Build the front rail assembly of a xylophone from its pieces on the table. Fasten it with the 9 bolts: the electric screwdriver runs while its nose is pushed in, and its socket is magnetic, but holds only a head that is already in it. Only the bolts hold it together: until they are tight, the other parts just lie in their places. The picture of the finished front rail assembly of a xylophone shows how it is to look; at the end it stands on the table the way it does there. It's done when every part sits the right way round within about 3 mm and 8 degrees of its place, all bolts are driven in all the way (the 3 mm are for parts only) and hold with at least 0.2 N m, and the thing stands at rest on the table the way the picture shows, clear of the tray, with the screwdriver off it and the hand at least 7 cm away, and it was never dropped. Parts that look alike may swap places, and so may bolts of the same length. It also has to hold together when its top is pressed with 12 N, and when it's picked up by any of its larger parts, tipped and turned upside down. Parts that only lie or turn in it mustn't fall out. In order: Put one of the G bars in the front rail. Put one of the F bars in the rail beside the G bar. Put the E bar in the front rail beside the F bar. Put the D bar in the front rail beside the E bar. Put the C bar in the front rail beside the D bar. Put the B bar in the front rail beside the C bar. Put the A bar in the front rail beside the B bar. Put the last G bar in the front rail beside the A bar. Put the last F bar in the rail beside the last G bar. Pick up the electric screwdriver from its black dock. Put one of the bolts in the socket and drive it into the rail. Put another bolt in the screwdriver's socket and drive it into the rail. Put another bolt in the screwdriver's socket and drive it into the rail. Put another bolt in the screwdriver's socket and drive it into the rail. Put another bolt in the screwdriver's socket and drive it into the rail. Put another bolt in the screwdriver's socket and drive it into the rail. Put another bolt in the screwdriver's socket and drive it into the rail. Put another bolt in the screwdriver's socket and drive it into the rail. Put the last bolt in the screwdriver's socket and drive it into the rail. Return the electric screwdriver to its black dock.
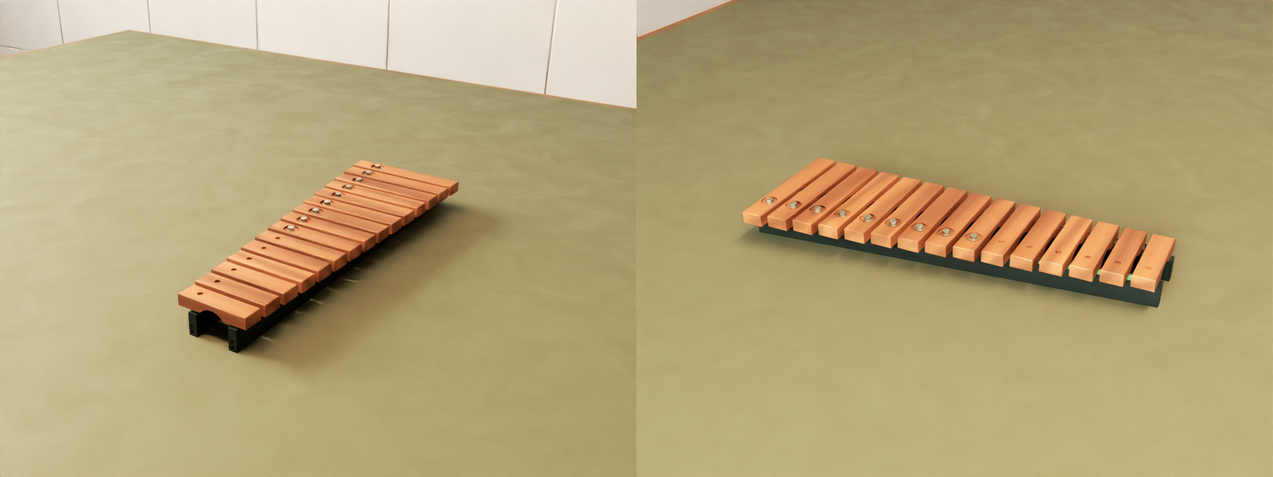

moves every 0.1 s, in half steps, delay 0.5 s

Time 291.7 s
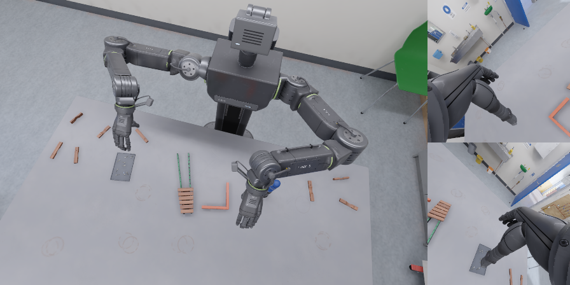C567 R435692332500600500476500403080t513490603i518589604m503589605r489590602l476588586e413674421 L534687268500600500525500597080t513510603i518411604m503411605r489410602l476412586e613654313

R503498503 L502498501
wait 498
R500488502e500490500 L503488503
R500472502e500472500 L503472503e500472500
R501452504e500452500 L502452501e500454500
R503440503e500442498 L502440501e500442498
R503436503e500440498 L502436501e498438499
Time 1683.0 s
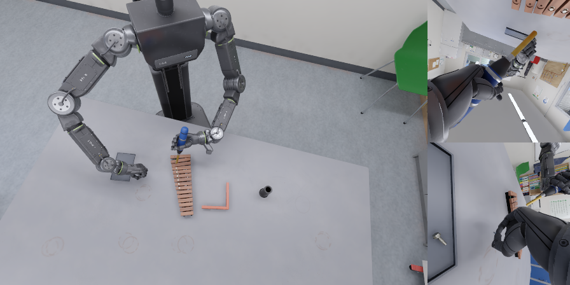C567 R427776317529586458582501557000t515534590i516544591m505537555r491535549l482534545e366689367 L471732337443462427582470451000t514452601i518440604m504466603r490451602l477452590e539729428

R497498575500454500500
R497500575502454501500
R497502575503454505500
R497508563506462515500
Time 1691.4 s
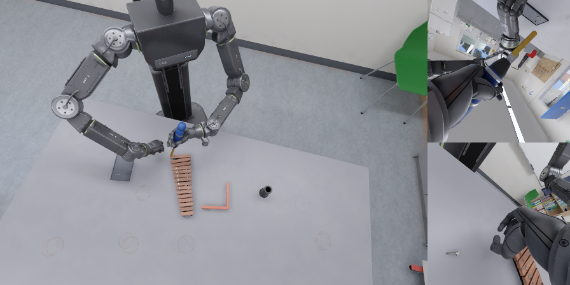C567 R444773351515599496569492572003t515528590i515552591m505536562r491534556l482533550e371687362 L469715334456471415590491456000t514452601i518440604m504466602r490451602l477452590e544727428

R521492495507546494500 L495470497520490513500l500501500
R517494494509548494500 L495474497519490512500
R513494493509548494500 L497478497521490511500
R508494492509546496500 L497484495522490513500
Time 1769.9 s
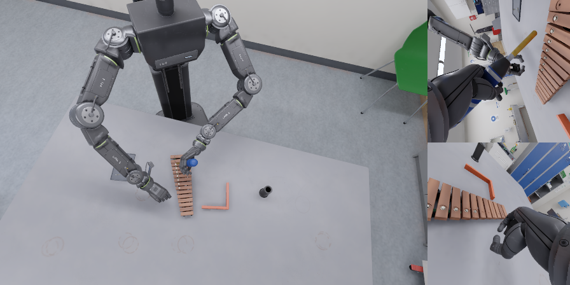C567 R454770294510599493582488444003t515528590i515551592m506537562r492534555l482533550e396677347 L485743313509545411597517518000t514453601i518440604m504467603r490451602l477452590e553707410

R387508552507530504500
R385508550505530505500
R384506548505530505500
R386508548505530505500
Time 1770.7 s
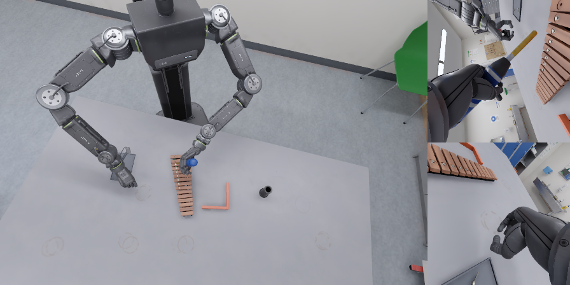C567 R415772310503600497557496418003t515528590i515551592m506537562r492534555l482533550e363677366 L485742313509545411597517518000t514453601i518440604m504467603r490451602l477452590e553707410

R482500511
hold
hold
hold
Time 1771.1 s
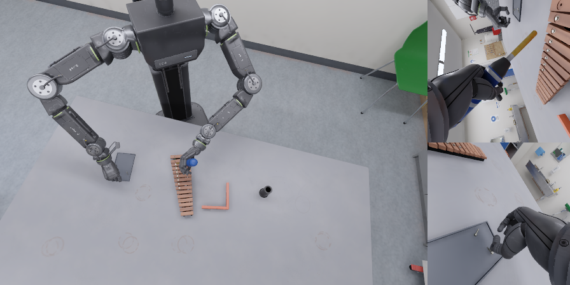C567 R397774317500600500543500410003t515528590i515551592m506537562r492534555l482533550e354675377 L485742314509545411597517518000t514453601i518440604m504467603r490451602l477452590e553707410

hold
hold
hold
hold
hold
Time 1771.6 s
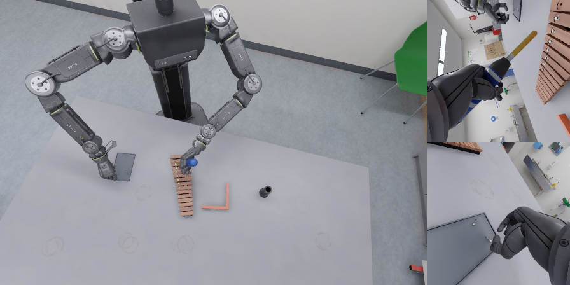C567 R393774319500600500540501408003t515528590i515551592m506537562r492534555l482533550e352674379 L485742313509545411597517518000t514453601i518440604m504467603r490451602l477452590e553707410

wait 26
R501504504500498500500
R499516504500496500500
R500528506500494500500
R500536506498492500500
R501536506
R500532506
R501522504
hold
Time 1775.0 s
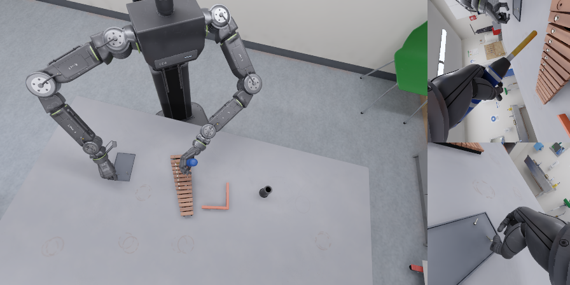C567 R393776319500600501541501409003t515528590i515551592m506537562r492534555l482533550e352675379 L485742313509545411597517518000t514453601i518440604m504467603r490451602l477452590e553707410

Ri500501500
hold
hold
hold
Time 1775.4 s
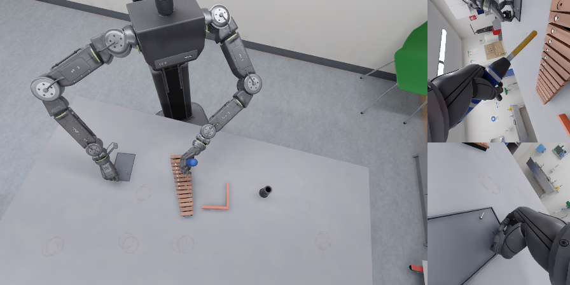C567 R392782320500600500544500410003t515528590i515551592m506537562r492534555l482533550e354679378 L485742313509545411597517518000t514453601i518440604m504467603r490451602l477452590e553707410

Rt500503500i500498500r500500499
Rt500506498i500496498m500500498r500500497l500500498
Rt500507497i501494497m500500497
Rt501506497i501494498
Rm500500497r500500498l501500498
Rt500503499m500500497r500500498
Rt500504499i500496499r500500498l501500498
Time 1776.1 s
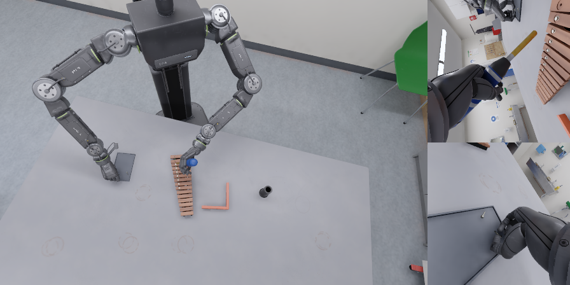C567 R393783320500600500544500410002t515528590i515550591m506537562r492534555l482533550e354681378 L485742314509545411597517518000t514453601i518440604m504467603r490451602l477452590e553707410

Rm500500497r500500498l500500498
Rt500502500i500498500r500500498l500500498
Rt500501500i500499500m500500498r500500498l500500498
Rt500500501m500501499r500501499l500501499
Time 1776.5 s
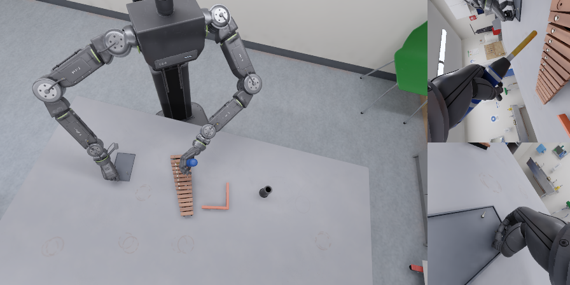C567 R393783320500600500544500410000t515534588i516546589m506537559r492534553l482533548e354681378 L485742313509545411597517518000t514453601i518440604m504467603r490451602l477452590e553707410

Rt500499501i500500501m500500501
Ri500501501m500500502r499501501l500500501
Rt500499501m500500503r499500502l500500502
Rt499498501i499502501m500500504r500500503l500499503
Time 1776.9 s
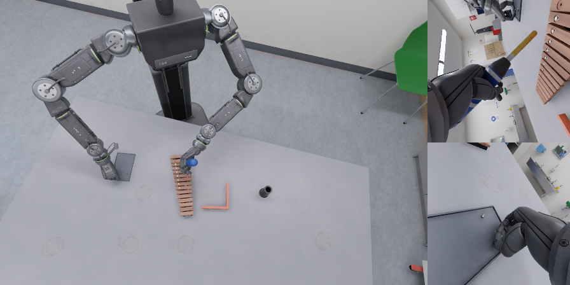C567 R393783320500600500544500410000t515534589i516546590m506537555r492534550l483533545e354680378 L485742313509545411597517518000t514453601i518440604m504467603r490451602l477452590e553707410

Rr500499503
Rm499500503r500499503l500499502
Rm499500502l500500502
Rm500500502r500500502
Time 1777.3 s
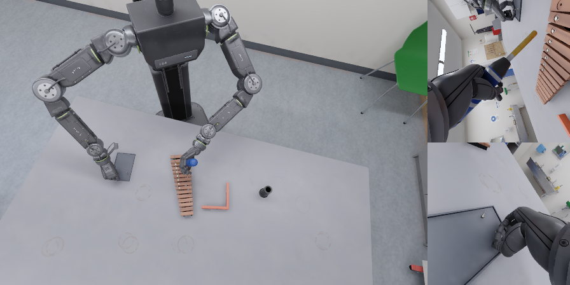C567 R393783320500600500544500410000t515533590i516546590m506537555r492535549l482534545e354680378 L485742313509545411597517518000t514453601i518440604m504467603r490451602l477452590e553707410

Rt500501499i500499500m500500501
Rt500503499i500498500m500500499r500501499l500500499
Rm500500497r500500498l501500498
Ri500498499
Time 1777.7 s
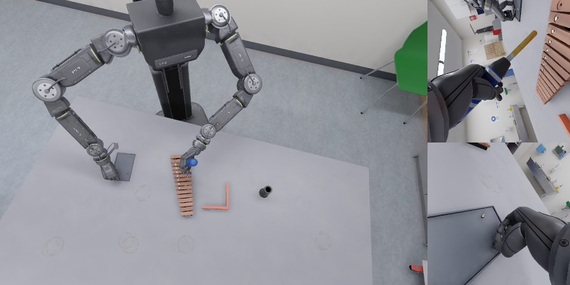C567 R393783320500600500544500410000t515532590i516546591m506537559r492534553l482533548e354680378 L485742314509545411597517518000t514453601i518440604m504467603r490451602l477452590e553707410

Rm500500497r500500498l501500498
Rr500500498l500500498
Ri500498500m500500498r500500498 Ll499500500
Rm500501498r500500498
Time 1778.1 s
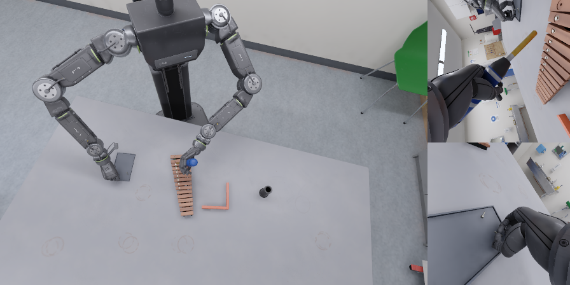C567 R393783320500600500544500410000t514534589i516546590m505537560r492534554l482533549e354681378 L485742313509545411597517518000t514453601i518440604m504467603r490451602l477452590e553707410

Rr500501498l500501499
Rt501502499
Rl500501499 Ll501501500
Rr500501499
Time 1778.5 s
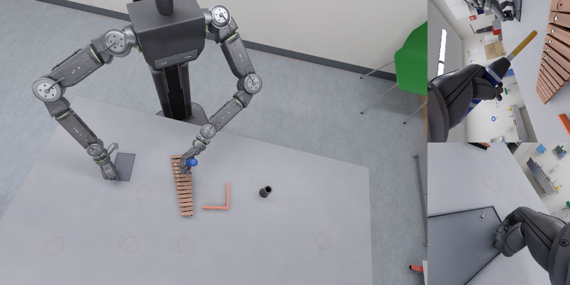C567 R393783320500600500544500410000t514534589i516546590m505537557r492534551l482533546e354681378 L485742313509545411597517518000t514453601i518440604m504467603r490451602l477452590e553707410

hold
hold
hold
hold
hold
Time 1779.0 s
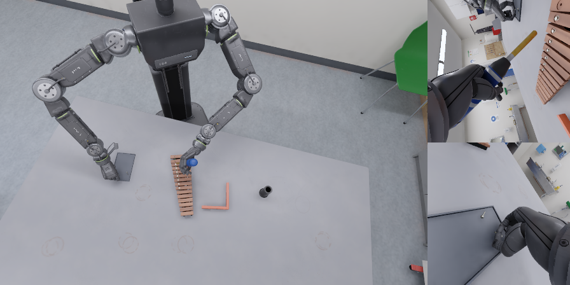C567 R393783320500600500544500410000t515534589i516545591m505538555r492535549l482534545e354680378 L485742313509545411597517518000t514453601i518440604m504467603r490451602l476452590e553707410

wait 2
Ll501500500
hold
Rt500502500
R501500504499500504500
R501498504495500512500i500497499
R503496503490500519500
R503494505488500526500
R505492505487500528500
R505488505487500530500t500502499
R507486504485500531500e509500487
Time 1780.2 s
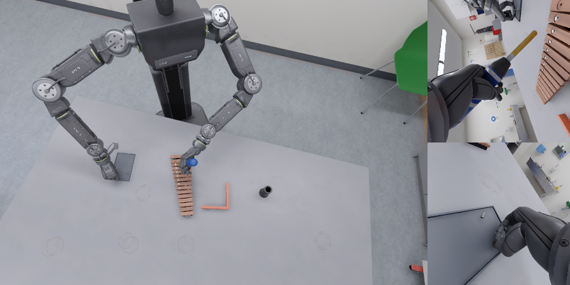C567 R393783320499600500544500410000t515534589i516545591m505538555r492535549l482534544e354680378 L485742313509545411597517518000t514453601i518440604m504467603r490451602l478452590e553707410

R507478504482498536500t500503498
R511474501481494538500
R517474494480486536500t500503499
R527480483485476529500i501497498 Ll500501500
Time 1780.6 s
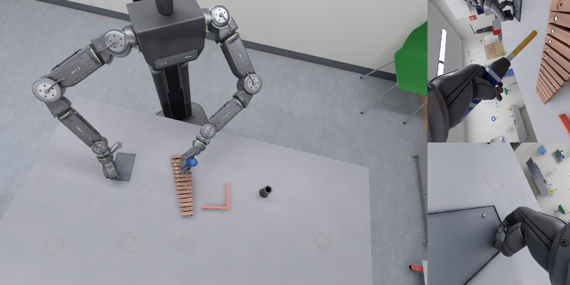C567 R392782320486599494543500410000t515534590i516545591m505538555r492535549l482534544e355680377 L485742313509545411597517518000t514453601i518440604m504467603r490451602l478452590e553707410

R537488474490464517500
R542496469494458508500
R543498466497454503500
R543498466498452500500
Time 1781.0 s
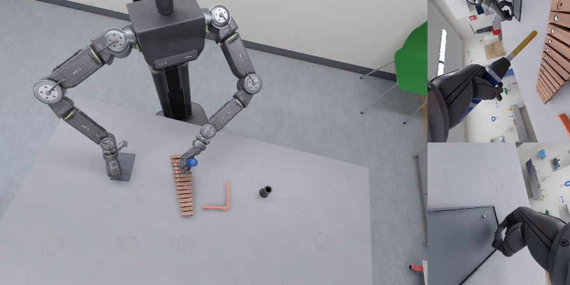C567 R393779320467593484545500410000t515534590i516545591m505538555r492535549l482534544e356680376 L485742313509545411597517518000t514453601i518440604m504467603r490451602l478452590e553707410

R542496469500452500500
R539496474500452500500
R540496477500452498500
R538498480500452498500
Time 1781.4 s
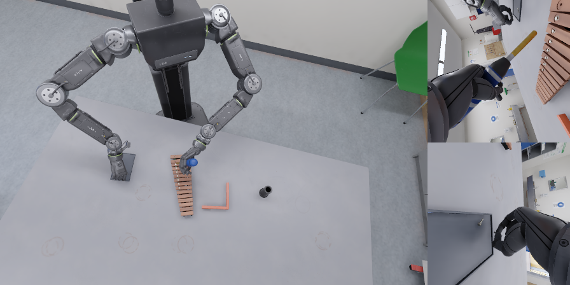C567 R398777315460587470560501420000t515534590i516545591m505538555r492535549l482534544e358682373 L485742313509545411597517518000t514453601i518440604m504467603r490451602l477452590e553707410

R537498484500452498500
R534498487500452500500
R533498492500454500500
R530498496500454500500
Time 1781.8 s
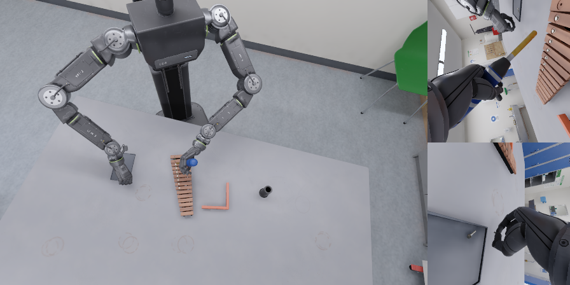C567 R405777309469586460580501440000t514534590i516545591m505538555r492535549l482534544e360682371 L485742313509545411597517518000t514453601i518440604m504467603r490451602l477452590e553707410

R527496501500454500500
R524496506500452500500
R522496513500452500500
R521496517500452500500
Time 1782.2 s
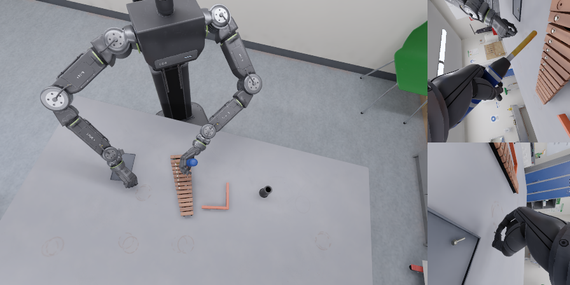C567 R412777305482586453594500465000t514535590i516545591m505538555r492535549l482534544e362684369 L485742313509545411597517518000t514453601i518440604m504467603r490451602l477452590e553707410

R519498524500452500500
R516498529500452500500e507516502
R513496536500454498500
R510496541500454500500
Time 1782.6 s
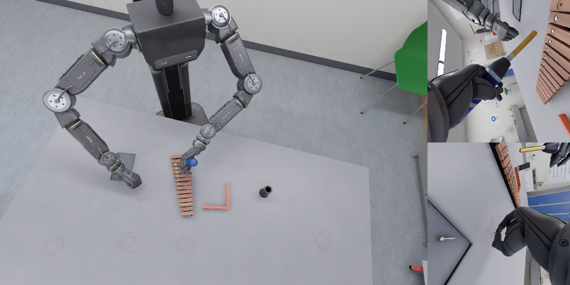C567 R418776304496586450600501493000t514535590i516545591m505538555r492535549l482534544e363686369 L485742313509545411597517518000t514453601i518440604m504467603r490451602l477452590e553707410

R509498545500452500500
R508498547500452500500t501502499
R507500552502452500500
R505498559502452500500
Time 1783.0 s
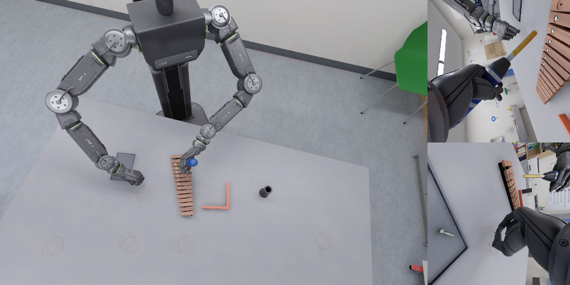C567 R421776308510586451598501522000t514535590i516545591m505538555r492535549l482534544e364688369 L485742313509545411597517518000t514453601i518440604m504467603r490451602l477452590e553707410

R502498564500452500500
R501496568500452500500
R500498572500452500500t500503499
R499498575500452500500
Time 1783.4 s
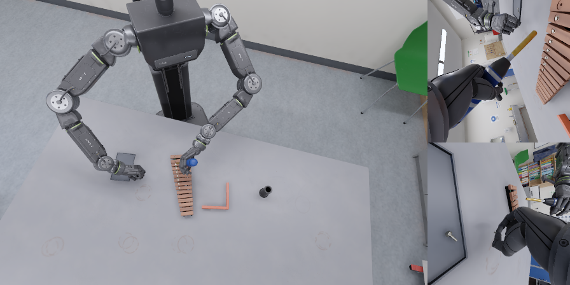C567 R423776314522586454589501545000t514535590i516545591m505538555r492535549l482534544e364689369 L485742313509545411597517518000t514453601i518440604m504467603r490451602l477452590e553707410

R499500577500454500500
R497500577502454501500
R498500579502452501500
R498502573504456507500
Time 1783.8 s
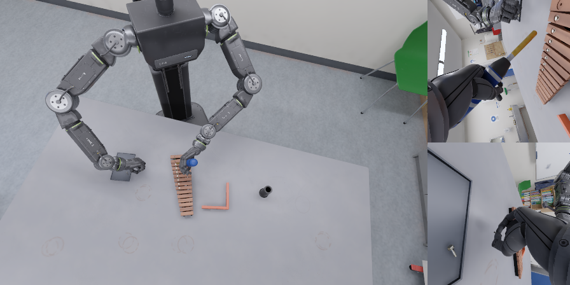C567 R424776325536586464570500571000t515534590i516545591m505538555r492535549l482534544e364689370 L485742313509545411597517518000t514453601i518440604m504467603r490451602l477452590e553707410

R501508560506464517500
R502516541510476530500
R505524521512486540500
R506524509513494544500
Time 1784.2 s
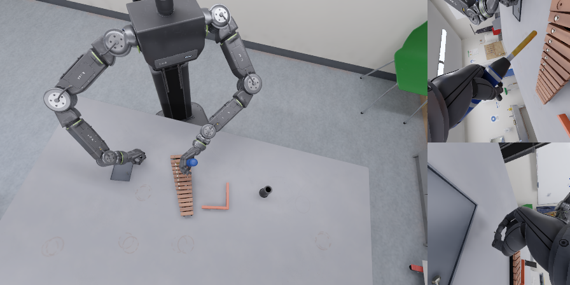C567 R424776338544586475548501588000t515535590i516545591m505538555r492535549l482534544e362688371 L485742313509545411597517518000t514453601i518440604m504467603r490451602l477452590e553707410

R507520504512498546500
R507514502509500545500
R507508502509500543500
R504504501507500535500t501501499i500498499e544504470
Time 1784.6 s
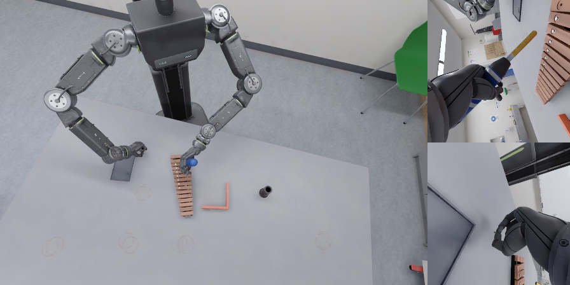C567 R424778349541590488527501596000t515535590i516545591m505538555r492535549l482534544e363688370 L485742314509545411597517518000t514453601i518440604m504467603r490451602l477452590e553707410

R504502501505500521500t500501500i500499500
Rt500499500i500501500
Rt500498500i500502500
Rt500497500i500503500
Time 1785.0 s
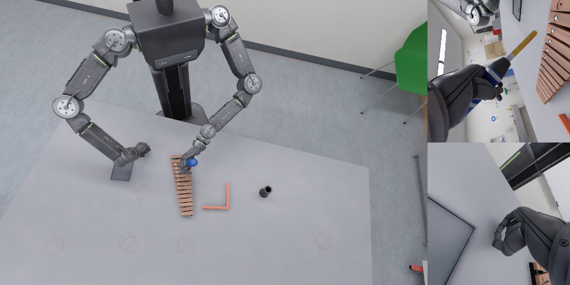C567 R424782351516599496524500597000t515535590i516545591m505538555r492535549l482534544e371690364 L485742313509545411597517518000t514453601i518440604m504467603r490451602l477452590e553707410

Rt500496500i500503500
Rt500496500m500499503r500500502l500499502
Ri499502500m500500505l500498503
R501496504t500497500i499503500m500499506r500497503l501498503
